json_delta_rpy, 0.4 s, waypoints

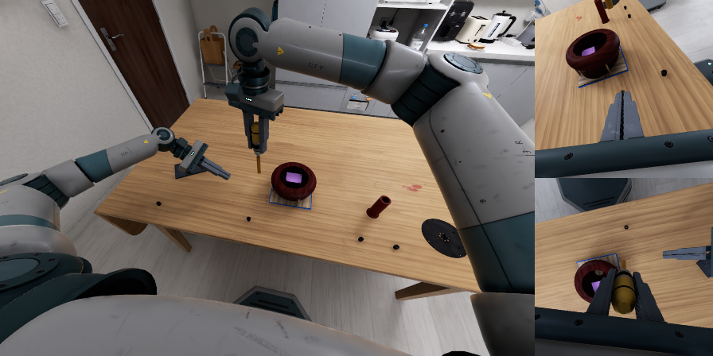R 518 128 1083, 0 0 -100, 35 94 0, 29. L 547 272 874, 0 -81 -59, -98 11 -15, 2. Base. Camera 130 19 1433, 61 12 -78, 20 -98 0

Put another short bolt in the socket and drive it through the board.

{"right": {"position": {"x": -10.8, "y": 11.6, "z": 6.6}, "rotation": {"roll": 0.2, "pitch": -0.5, "yaw": 0.0}, "grip": 0.15}, "left": {"position": {"x": -30.3, "y": -98.1, "z": 29.1}, "rotation": {"roll": -18.8, "pitch": 8.1, "yaw": 2.6}, "grip": 0.00}, "base": {"forward": -0.1, "left": 0.2, "turn_left": 0.0}}
